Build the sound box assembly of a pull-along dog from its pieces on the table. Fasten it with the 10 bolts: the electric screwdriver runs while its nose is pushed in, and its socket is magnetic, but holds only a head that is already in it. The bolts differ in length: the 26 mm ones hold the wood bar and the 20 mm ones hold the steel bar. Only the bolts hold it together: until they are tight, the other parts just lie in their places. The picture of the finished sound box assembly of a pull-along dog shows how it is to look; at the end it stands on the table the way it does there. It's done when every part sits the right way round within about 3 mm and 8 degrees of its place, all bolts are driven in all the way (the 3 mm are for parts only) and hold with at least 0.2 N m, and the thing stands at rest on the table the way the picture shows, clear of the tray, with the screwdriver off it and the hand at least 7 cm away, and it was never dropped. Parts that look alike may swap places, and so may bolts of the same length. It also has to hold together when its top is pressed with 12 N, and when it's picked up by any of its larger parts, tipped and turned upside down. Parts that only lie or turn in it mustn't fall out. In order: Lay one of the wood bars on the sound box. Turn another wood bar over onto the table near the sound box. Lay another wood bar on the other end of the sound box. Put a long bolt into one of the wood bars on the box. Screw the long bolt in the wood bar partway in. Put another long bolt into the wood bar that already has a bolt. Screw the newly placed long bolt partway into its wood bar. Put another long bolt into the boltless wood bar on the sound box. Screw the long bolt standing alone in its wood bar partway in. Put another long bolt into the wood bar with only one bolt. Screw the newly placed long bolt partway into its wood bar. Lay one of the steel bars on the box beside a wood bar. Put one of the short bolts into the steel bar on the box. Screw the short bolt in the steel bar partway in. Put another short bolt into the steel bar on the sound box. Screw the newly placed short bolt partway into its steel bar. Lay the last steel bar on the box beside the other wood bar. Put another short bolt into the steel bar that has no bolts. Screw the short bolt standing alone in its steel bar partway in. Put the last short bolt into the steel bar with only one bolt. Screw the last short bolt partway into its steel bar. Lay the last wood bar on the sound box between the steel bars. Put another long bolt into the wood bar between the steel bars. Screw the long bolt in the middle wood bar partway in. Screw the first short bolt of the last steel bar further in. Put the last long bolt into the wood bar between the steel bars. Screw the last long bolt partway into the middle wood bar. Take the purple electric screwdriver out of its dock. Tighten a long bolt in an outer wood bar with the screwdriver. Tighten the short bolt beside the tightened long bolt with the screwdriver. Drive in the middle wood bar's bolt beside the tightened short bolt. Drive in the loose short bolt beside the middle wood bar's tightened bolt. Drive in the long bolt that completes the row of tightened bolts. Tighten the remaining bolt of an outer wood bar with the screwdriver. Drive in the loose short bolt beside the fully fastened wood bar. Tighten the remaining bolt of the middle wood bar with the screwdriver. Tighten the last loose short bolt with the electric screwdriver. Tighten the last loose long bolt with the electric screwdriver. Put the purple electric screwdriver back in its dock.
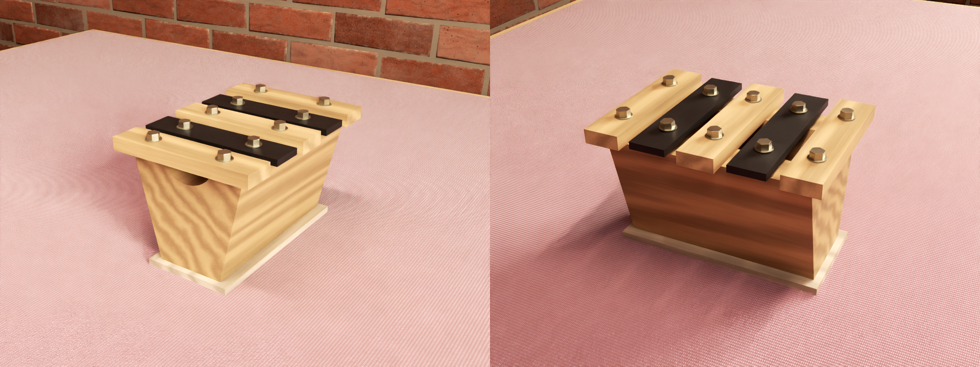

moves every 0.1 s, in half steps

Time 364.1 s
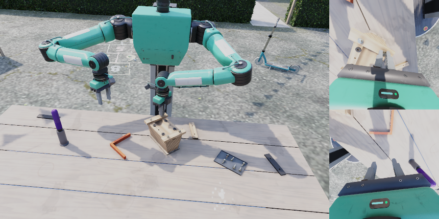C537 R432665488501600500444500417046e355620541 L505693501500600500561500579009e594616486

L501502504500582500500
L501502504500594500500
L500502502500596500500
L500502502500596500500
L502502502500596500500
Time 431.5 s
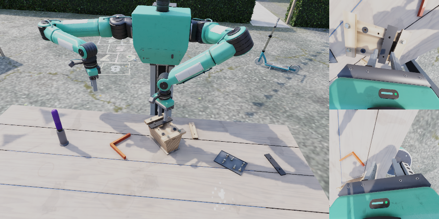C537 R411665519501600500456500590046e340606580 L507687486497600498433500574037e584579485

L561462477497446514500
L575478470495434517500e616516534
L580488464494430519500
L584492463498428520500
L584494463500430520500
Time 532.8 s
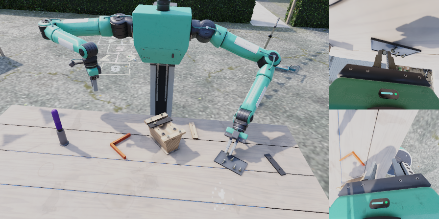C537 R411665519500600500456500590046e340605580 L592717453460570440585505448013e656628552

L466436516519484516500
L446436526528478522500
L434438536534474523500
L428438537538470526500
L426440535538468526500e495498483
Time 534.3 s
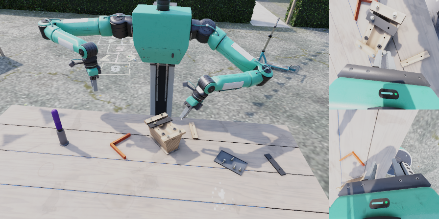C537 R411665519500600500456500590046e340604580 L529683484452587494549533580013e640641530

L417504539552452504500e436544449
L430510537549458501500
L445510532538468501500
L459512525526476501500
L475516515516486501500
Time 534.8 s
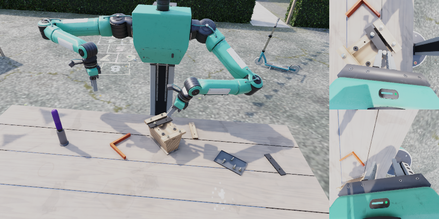C537 R411665519501600500456500590046e340605580 L513686491450586509520501598013e626651521

L488520508508494502500
L497522504
L501518504
L501510504
hold
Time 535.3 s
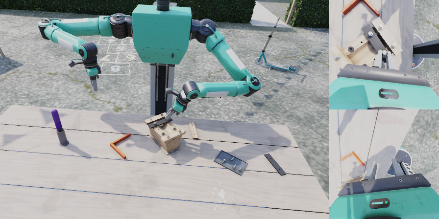C537 R411665519501600500456500590046e340605580 L512690492450586511519499598013e625654522

hold
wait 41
L502502500
L500506500502500500500
L500508500504500501500
L500508500
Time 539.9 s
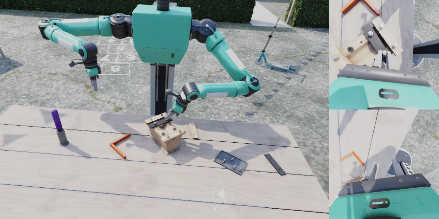C537 R411665519501600500456500590046e340605580 L512692492450586512519498598013e625654522

L500506502
L499504504
L500504502
hold
L502502500
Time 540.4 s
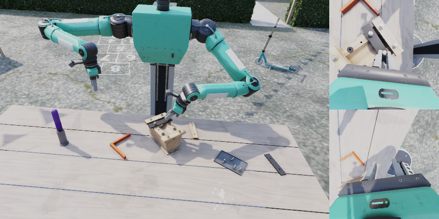C537 R411665519501600500456500590046e340605580 L512692492449585512519497598013e624654522

L504502499
L504502501
L506502503
hold
L503500505
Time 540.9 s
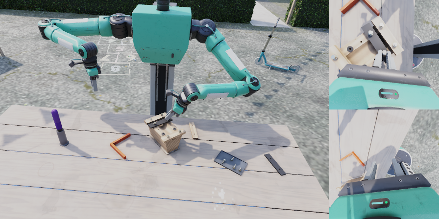C537 R411665519501600500456500590046e340605580 L512692492449585512519498598013e625654522

L501502506
L499500504
L500500502
L500500502
L500502502
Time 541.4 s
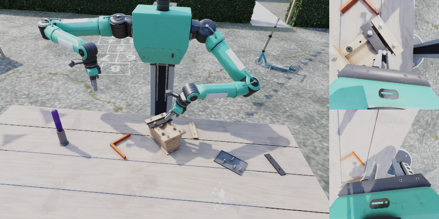C537 R411665519501600500456500590046e340605580 L512693492450586512519497598013e624655522

L500502502
L499504504
hold
L501502504
L502502502
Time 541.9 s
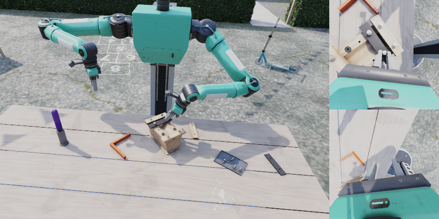C537 R411665519501600500456500590046e340605580 L512694493450585512519497598013e624655523

L502504502
hold
hold
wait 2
L502498502500500500515
L502498502500500502507
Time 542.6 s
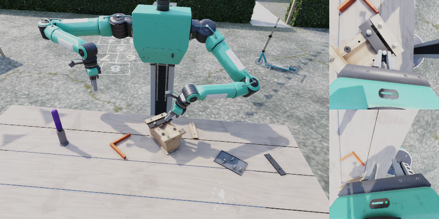C537 R411665519501600500456500590046e340605580 L512694493449585512519497598025e624655523

hold
hold
hold
hold
hold
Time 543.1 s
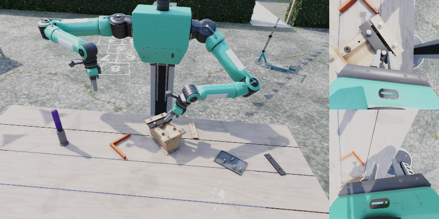C537 R411665519501600500456500590046e340605580 L512694493449585512519498598020e625655523

hold
hold
hold
L500498502498500498505
L500496502497500485500
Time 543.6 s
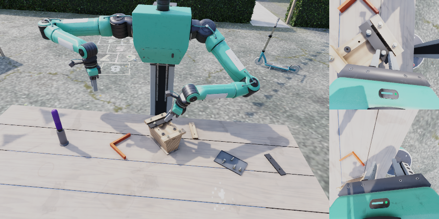C537 R411665519501600500456500590046e340605580 L512694493451586511519498598025e624655523

L502494502493500472500
L500492502492500466500
L500494502492500466500
L500496502490500466500
L500498502491500464500
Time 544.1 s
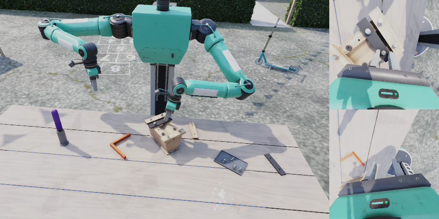C537 R411665519501600500456500590046e340605580 L511693493480598504519500598025e614653512

L500498502493500464500
L500500500492500466500
L502500500494500478500
hold
hold
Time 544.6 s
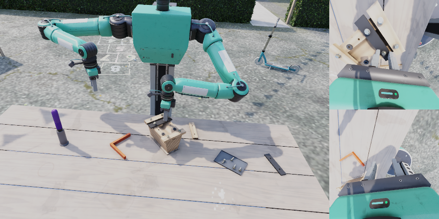C537 R411665519501600500456500590046e340605580 L511693493500600500518500598025e603651504

L502498502
hold
hold
hold
hold
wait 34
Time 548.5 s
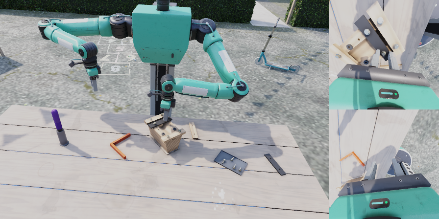C537 R411665519501600500456500590046e340605580 L511693493500600500519500598025e602651504

L502498502500500500482
L502500502
hold
hold
L504502503
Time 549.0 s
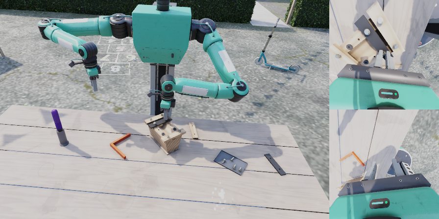C537 R411665519501600500456500590046e340605580 L511693493500600500519500598009e602651504

hold
hold
hold
L502502500
hold
L502502502500520500500
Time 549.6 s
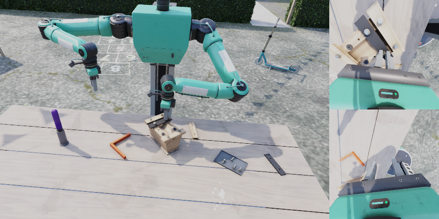C537 R411665519501600500456500590046e340605580 L511693493500600500520500598009e602651504

L502502502498556500500
L502502502498582500500
L502502500500592500500
L502502500500594500500
L502502500498594500500
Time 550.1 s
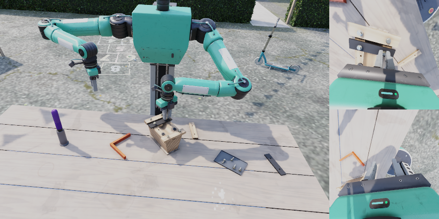C537 R411665519501600500456500590046e340605580 L511693493499600500583500556009e604645501

L502502500498594500500
L502502500500592500500
L502502500500592500500
L502502500498592500500
L502502500498592500500
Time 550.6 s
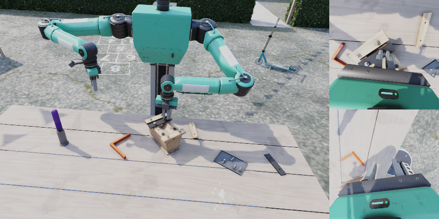C537 R411665519501600500456500590046e340605580 L511693493500600500597500474009e604638497

L502502500498592500500
L502502500498594502500
L500502500500594502500
L500502500500592500500
L500500500500592500500
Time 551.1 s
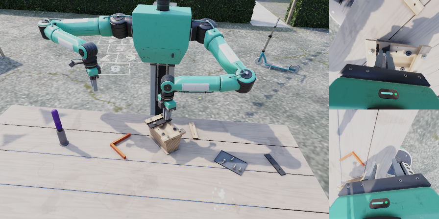C537 R411665519501600500456500590046e340605580 L511694493500600500543500410009e603631494

L500500502500592502500
L500502502500594502500
L500502502498592502500
L500502502498592500500
L500502502500592500500
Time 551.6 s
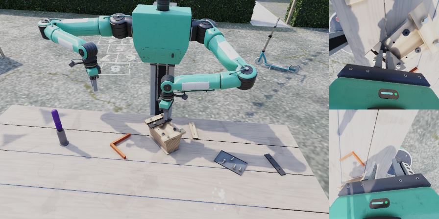C537 R411665519501600500456500590046e340605580 L511694493500600500460500408009e603625492

L500500502500594500500
L500502502500594500500
L500502502500592500500
L500502502500592500500
L502502502500592500500
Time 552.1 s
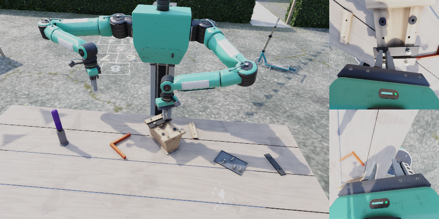C537 R411665519501600500456500590046e340605580 L511694493500600500404500471009e602619490

L502502502498592500500
L502502502498594500500
L502502502500592500500
L502502502500592500500
L502502502500592500500
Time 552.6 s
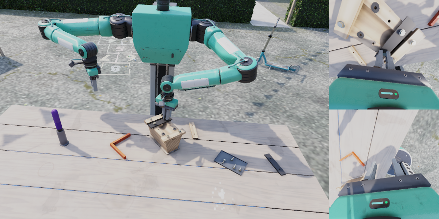C537 R411665519501600500456500590046e340605580 L511694493500600500416500554009e600613488

L502502502500592500500
L502502502500592500500
L502502502498592500500
L502502502498584500500
L502502502500554500500
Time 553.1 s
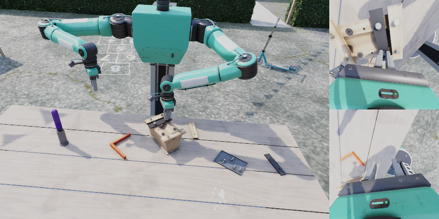C537 R411665519501600500456500590046e340605580 L511694493500600500480500598009e599608487

L502502502500520500500
hold
hold
Le512544510
L502498500
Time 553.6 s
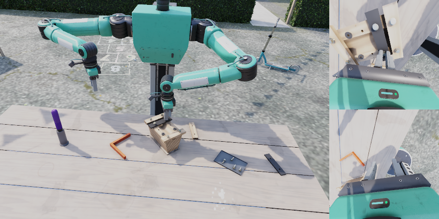C537 R411665519501600500456500590046e340604580 L511694493500600500484500599009e599611488

L502496500
L500494500
hold
hold
hold
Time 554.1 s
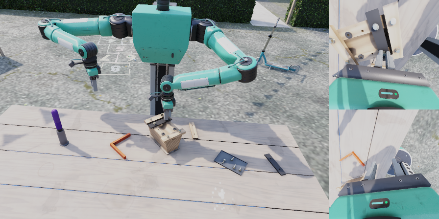C537 R411665519501600500456500590046e340604580 L511694493500600500484500599009e600613488

hold
hold
hold
hold
hold
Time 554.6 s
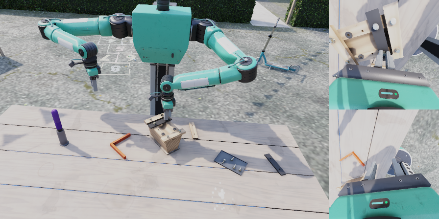C537 R411665519501600500456500590046e340604580 L511694493500600500484500599009e600613488

hold
hold
hold
hold
hold
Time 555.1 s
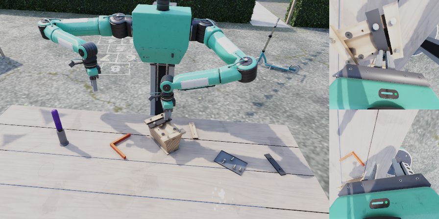C537 R411665519501600500456500590046e340604580 L511694493500600500484500599009e600613488

hold
hold
hold
hold
hold
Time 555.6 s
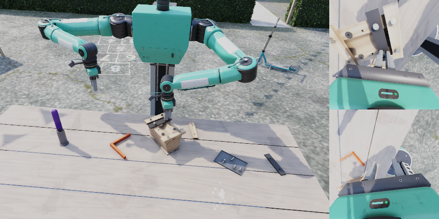C537 R411665519501600500456500590046e340604580 L511694493500600500484500599009e600613488

hold
hold
hold
hold
hold
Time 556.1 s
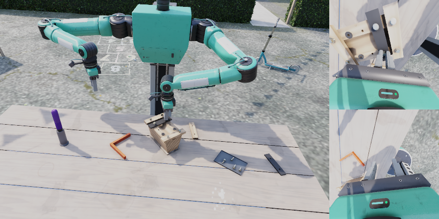C537 R411665519501600500456500590046e340604580 L511694493500600500484500599009e600613488

hold
hold
hold
hold
hold
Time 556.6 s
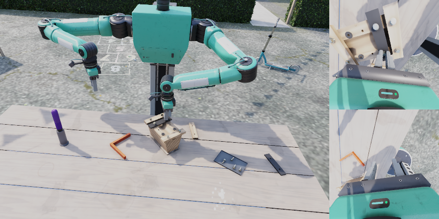C537 R411665519501600500456500590046e340604580 L511694493500600500484500599009e600613488

hold
hold
hold
hold
hold
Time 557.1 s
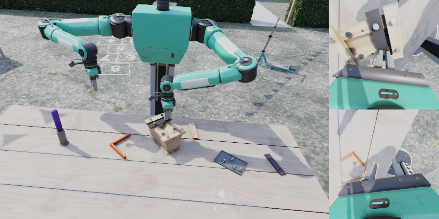C537 R411665519501600500456500590046e340604580 L511694493500600500484500599009e600613488

hold
hold
hold
hold
hold
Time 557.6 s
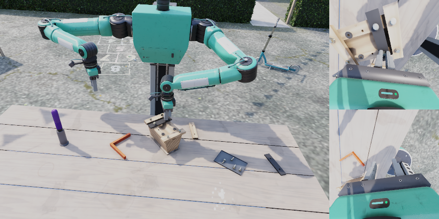C537 R411665519501600500456500590046e340604580 L511694493500600500484500599009e600613488

hold
hold
L502496502500500500513
hold
hold
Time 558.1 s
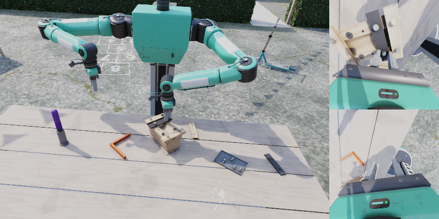C537 R411665519501600500456500590046e340604580 L511693493500600500484500599022e600613488

hold
hold
hold
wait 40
L502494502
L502486502
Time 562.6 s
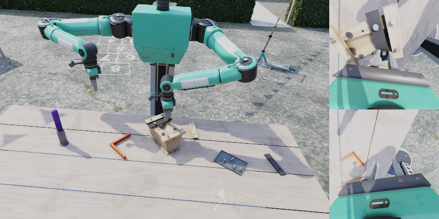C537 R411665519501600500456500590046e340604580 L511693493500600500484500599022e600612488

L504474503500496500500
L510466500500486500500
L528464493500468500500
L547468487500452500500
L565488480500438502500
